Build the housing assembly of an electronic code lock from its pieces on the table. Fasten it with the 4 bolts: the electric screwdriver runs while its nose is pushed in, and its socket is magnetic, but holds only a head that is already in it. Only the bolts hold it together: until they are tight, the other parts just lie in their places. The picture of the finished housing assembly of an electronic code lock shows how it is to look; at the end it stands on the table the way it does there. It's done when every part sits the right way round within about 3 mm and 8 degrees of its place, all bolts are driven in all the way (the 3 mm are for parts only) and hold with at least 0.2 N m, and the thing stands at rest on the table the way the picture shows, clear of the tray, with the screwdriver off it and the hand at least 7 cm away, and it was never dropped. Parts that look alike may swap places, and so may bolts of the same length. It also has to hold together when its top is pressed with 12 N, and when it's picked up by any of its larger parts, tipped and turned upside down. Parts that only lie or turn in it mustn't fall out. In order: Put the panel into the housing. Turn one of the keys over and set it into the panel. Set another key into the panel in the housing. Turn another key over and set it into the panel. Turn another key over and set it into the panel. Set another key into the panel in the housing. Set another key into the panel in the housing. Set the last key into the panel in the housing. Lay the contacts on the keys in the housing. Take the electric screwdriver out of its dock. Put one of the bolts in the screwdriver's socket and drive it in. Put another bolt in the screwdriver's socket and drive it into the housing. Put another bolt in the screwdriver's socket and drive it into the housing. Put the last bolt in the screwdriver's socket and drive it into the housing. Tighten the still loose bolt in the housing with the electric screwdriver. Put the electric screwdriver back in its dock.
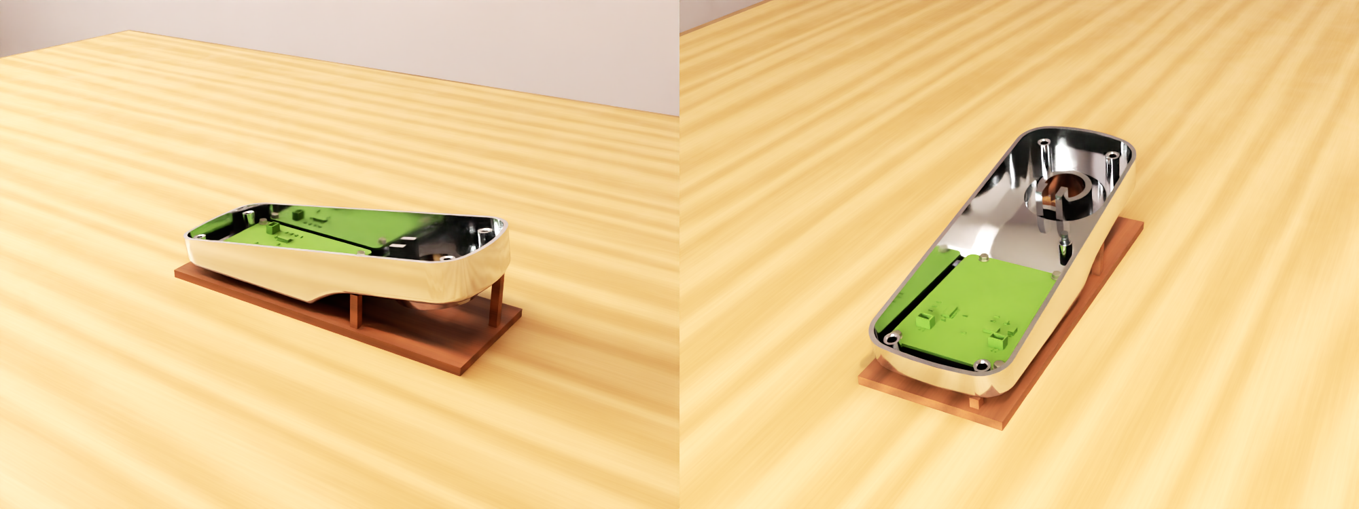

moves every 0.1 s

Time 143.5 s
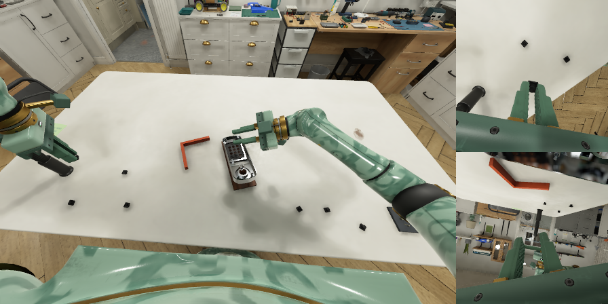C555 R503595331405531506506534406024e603581275 L396588307501600502545501411011e362535242

R499485486481505519500 L555500511500526496500
R497486485481504520500 L555500512500523492500
R492487486481502519500e495516485 L555501511500520485500e508493529
R487489488484501516500 L554501508501518478500
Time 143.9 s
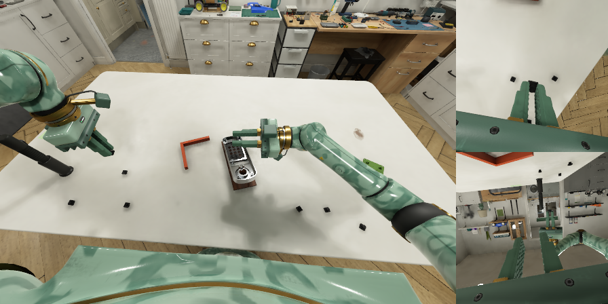C555 R502589325400507507494507400024e603588267 L418588312512599500513498401011e365533256

R486494493490500510500 L551500507502516474500
R488498497 L550500506502513473500
R493500499 L549500507502509471500
R497500500 L549499507501505470500
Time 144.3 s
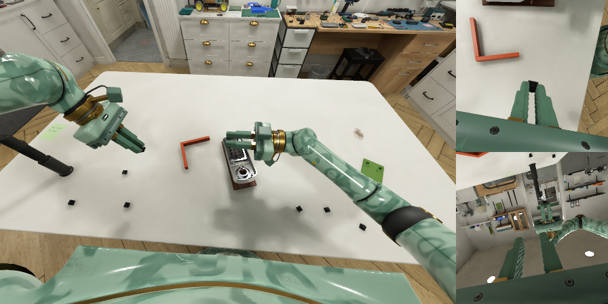C555 R497587324400498507494497400024e600591266 L440588315546589497493500400011e367534261

L546498507500501470500
L545498507499500469500
L545498508498499469500
L545498509498499470500e510517518
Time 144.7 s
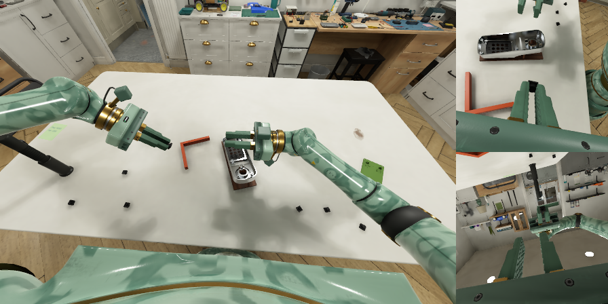C555 R497588324400499506494497400024e600591267 L459587318579562495492502400011e369539266

L543499508498499472500
L541499507498499474500e513535515
L541500506498499475500e517553509
L540499507498499475500e523565504
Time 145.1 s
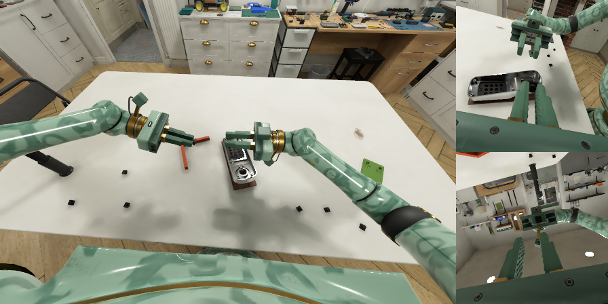C555 R497588324400499506494497400024e600591266 L476587321596529494492503400011e375553273

L537499507499498477500e527564500
L531500505499498482500
L524500503499499487500e522536499
L516499502499499492500
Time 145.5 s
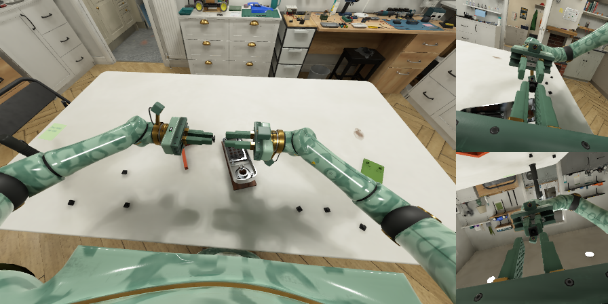C555 R497587324400499506494497400024e600591266 L489586323600503494494504400011e385573274

L510500501499499496500e511517497
L506499500500499498500
hold
L501499499500500499500
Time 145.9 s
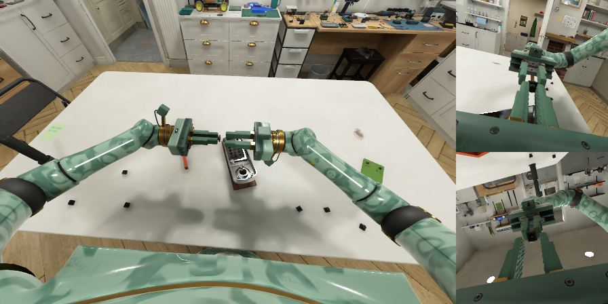C555 R497588324400499506494497400024e600591266 L492586324600499495495503400011e388578273

hold
hold
L500500500
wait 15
R498500500500501500497
